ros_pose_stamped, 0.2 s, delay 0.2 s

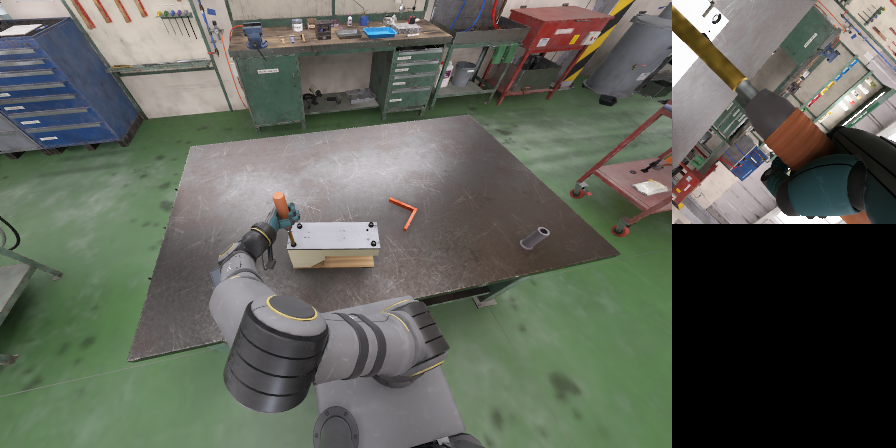R 426 157 1062, 22 -97 -8, 97 23 -4, 0, tips 30 55 85, 17 30 59, 5 29 59. Base. Camera 11 145 1544, 58 -12 -80, -20 -98 0
pose: {position: {x: 0.4256, y: 0.1567, z: 1.0623}, orientation: {x: 0.445, y: 0.583, z: -0.434, w: 0.523}}
gripper: {position: 0.0000}
thumb: {thumb_x: 0.0298, thumb_y: 0.0547, thumb_z: 0.0853}
index: {index_x: 0.0166, index_y: 0.0299, index_z: 0.0594}
middle: {middle_x: 0.0047, middle_y: 0.0292, middle_z: 0.0585}
base: {forward: 0.0000, left: 0.0000, turn_left: 0.000}

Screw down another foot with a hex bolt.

pose: {position: {x: 0.4255, y: 0.1568, z: 1.0672}, orientation: {x: 0.444, y: 0.582, z: -0.435, w: 0.525}}
thumb: {thumb_x: 0.0287, thumb_y: 0.0579, thumb_z: 0.0839}
index: {index_x: 0.0178, index_y: 0.0388, index_z: 0.0464}
middle: {middle_x: 0.0049, middle_y: 0.0393, middle_z: 0.0466}
base: {forward: 0.0000, left: 0.0002, turn_left: 0.000}
